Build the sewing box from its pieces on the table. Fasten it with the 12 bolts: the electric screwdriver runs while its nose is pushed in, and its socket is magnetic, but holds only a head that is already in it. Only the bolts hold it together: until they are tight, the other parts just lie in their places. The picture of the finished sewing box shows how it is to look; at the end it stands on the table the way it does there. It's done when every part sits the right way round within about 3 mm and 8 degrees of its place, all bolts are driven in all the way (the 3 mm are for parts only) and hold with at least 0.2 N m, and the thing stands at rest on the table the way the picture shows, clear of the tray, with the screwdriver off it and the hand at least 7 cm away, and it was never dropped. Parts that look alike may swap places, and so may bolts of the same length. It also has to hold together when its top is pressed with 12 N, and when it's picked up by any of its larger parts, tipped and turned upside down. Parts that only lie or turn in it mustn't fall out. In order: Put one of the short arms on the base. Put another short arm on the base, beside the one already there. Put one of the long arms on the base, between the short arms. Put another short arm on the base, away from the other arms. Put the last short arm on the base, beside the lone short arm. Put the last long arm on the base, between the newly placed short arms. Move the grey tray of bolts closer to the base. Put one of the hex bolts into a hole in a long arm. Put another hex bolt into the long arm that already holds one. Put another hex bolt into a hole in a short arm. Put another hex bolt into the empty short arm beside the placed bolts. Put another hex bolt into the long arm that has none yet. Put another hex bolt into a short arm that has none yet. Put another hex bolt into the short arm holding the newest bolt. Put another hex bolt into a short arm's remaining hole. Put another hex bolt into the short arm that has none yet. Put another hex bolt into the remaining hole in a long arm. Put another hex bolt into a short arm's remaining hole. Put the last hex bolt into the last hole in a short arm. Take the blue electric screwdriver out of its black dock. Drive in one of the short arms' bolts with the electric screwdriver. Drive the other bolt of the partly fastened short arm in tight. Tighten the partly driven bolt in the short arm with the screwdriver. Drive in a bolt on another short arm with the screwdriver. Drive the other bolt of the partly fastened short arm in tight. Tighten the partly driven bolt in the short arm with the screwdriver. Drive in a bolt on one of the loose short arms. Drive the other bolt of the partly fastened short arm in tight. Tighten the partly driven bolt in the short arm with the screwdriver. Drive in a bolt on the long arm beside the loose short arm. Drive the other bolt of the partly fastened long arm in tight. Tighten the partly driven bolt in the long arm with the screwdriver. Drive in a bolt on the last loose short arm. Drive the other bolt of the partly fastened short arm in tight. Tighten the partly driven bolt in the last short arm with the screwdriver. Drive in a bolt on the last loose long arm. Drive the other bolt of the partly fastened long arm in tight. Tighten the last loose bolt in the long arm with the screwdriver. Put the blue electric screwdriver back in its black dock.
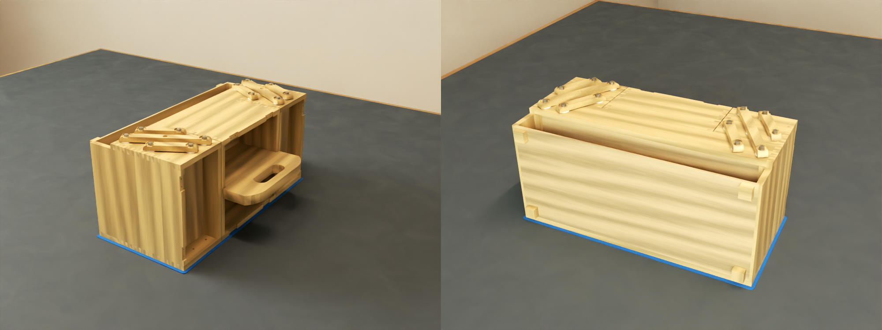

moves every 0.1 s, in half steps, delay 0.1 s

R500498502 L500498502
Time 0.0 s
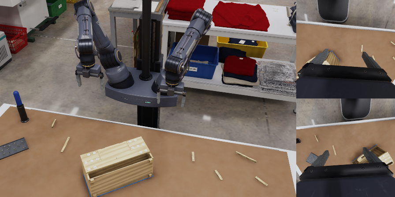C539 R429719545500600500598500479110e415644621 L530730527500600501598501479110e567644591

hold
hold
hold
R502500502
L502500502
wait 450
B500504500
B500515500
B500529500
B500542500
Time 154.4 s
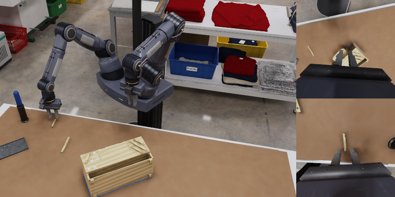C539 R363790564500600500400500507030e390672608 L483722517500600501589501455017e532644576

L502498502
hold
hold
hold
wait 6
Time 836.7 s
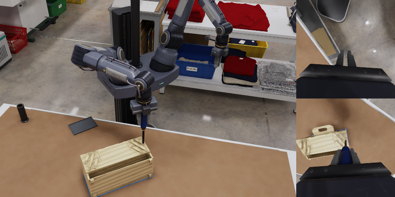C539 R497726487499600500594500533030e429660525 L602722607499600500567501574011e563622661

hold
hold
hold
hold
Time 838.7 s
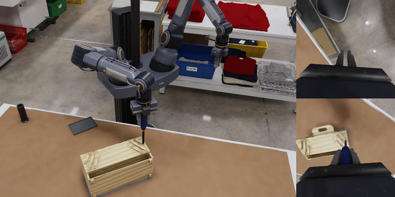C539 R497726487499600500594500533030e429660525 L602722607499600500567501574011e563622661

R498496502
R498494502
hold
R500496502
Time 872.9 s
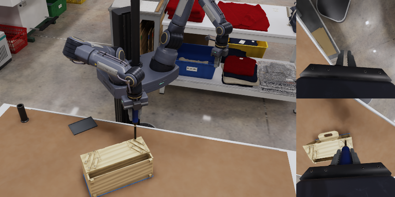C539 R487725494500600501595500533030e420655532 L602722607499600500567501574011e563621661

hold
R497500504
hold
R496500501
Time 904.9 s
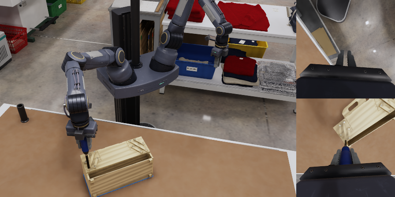C539 R437725448500600500600500491030e418670524 L602722607499600500567501574011e563621661

hold
R497500504
hold
R498500502
hold
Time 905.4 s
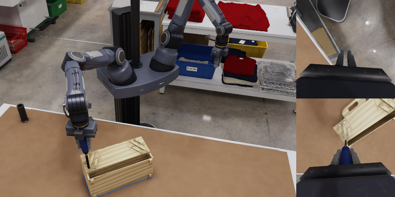C539 R437725448501600500600499491030e418670524 L602722607499600500567501574011e563621661

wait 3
R500502502
R500504502
R500506502
R500508502
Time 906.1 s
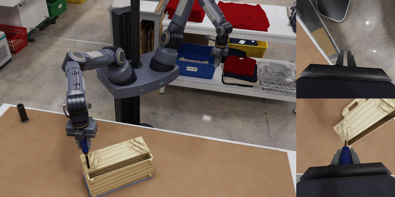C539 R437725448501600500600499491030e418671524 L602722607499600500567501574011e563621661

hold
R499506504
hold
R500506502
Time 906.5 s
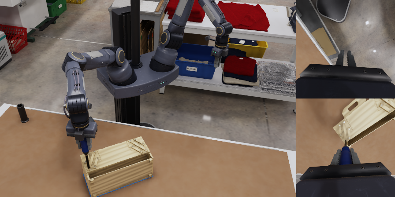C539 R437726448500600500600500491030e418670524 L602722607499600500567501574011e564621661

hold
hold
hold
hold
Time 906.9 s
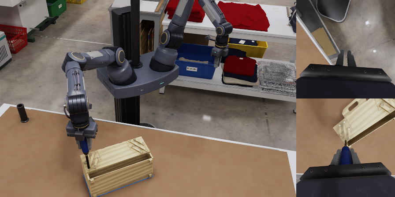C539 R437726448500600500600500491030e418671524 L602722607499600500567501574011e564621661

R500506502
hold
hold
hold
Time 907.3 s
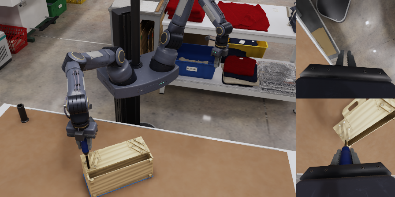C539 R437726448500600500600500491030e418671524 L602722607499600500567501574011e563621661

hold
hold
R500506502
hold
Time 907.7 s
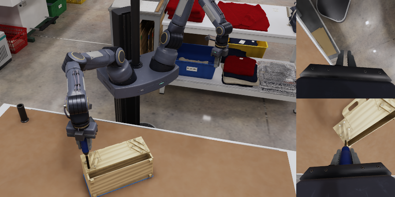C539 R437726448500600500600500491030e418671524 L602722607499600500567501574011e563621661

hold
hold
hold
hold
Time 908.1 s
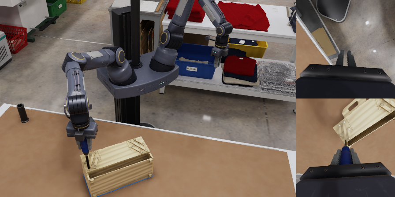C539 R437726448500600500600500491030e418671524 L602722607499600500567501574011e563621661

R500506502
hold
hold
hold
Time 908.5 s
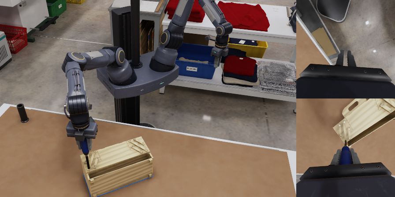C539 R437726448500600500600500491030e418671524 L602722607499600500567501574011e563621661

R500500502
R500494502
hold
hold
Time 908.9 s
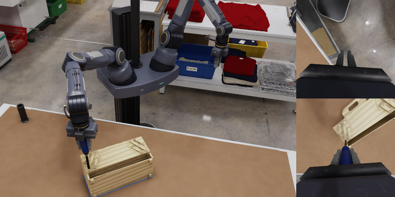C539 R437726448500600501600500491030e418671524 L602722607499600500567501574011e563621661

R499496504
hold
hold
hold
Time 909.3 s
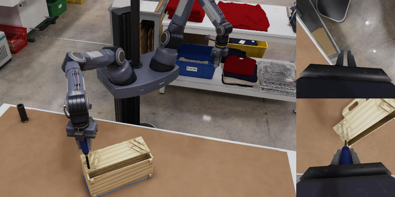C539 R437726448500600500600500491030e418671524 L602722607499600500567501574011e563621661

hold
hold
R500496502500500502500
hold
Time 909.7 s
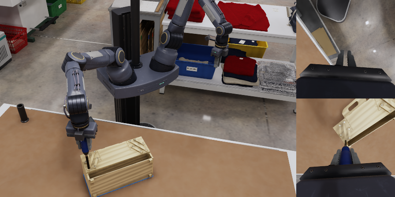C539 R437726448500600500600500491030e418671524 L602722607499600500567501574011e563621661

hold
hold
R499492504
R499484504
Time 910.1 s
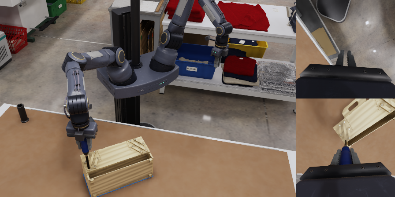C539 R437726448500600501600500491030e418670524 L602722607499600500567501574011e563621661

R499474508e497496504
R499470516498500498500
R496480532497500493500
R493488550496500489500
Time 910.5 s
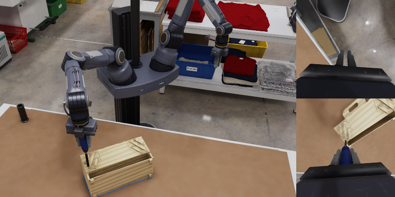C539 R437722450501600500600499491030e414668527 L602722607499600500567501574011e563621661

R489496561496500487500
R490498567497500485500
R492498566497500485500
R492498566494500487500
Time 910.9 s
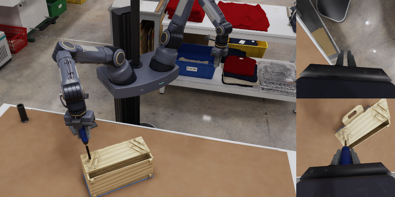C539 R435721461509600497599491491030e405662537 L602722607499600500567501574011e563621661

R493498560496500487500e459482560
R493500550498500489500
R494506531499500494500
R499508514499500496500
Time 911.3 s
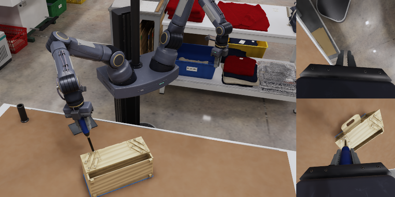C539 R433722474518598494598481491030e395657551 L602722607499600500567501574011e563622661

R501510506
hold
R499500504
hold
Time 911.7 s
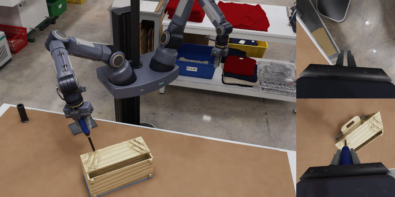C539 R434724474520598493598480491030e394658551 L602722607499600500567501574011e563621661

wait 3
R500498502
R502500500
R504502501
R502502502
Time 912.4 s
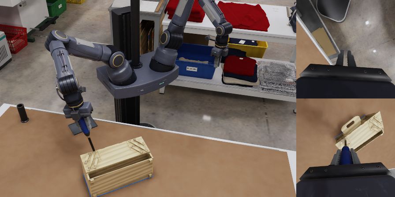C539 R434725474519598493598480491030e394658551 L602722607499600500567501574011e563621661

R501500504500500502500
hold
R504496501501500506500
R508496499504500509500
